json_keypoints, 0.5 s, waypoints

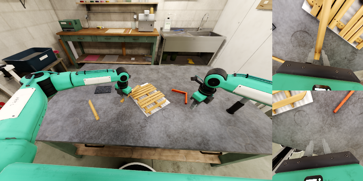R 485 -331 153, 0 0 -100, 50 -86 0, 30. L 580 118 89, -3 4 -100, -52 -85 -2, 21. Base. Camera 137 3 599, 72 4 -69, 5 -100 0
{"right": {"points": [484.7, -330.3, 272.8, 472.1, -309.0, 152.8, 497.2, -352.3, 152.9]}, "left": {"points": [582.8, 113.0, 209.0, 568.9, 100.5, 88.7, 590.2, 135.6, 89.5]}, "base": [0.0, 0.0, 0.000]}

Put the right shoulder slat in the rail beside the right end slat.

{"right": {"points": [484.5, -330.7, 272.6, 471.6, -309.2, 152.6, 496.6, -352.6, 152.6]}, "left": {"points": [559.4, -28.3, 213.8, 547.6, -29.5, 94.0, 563.5, -16.7, 94.0]}, "base": [0.0, -0.1, 0.000]}
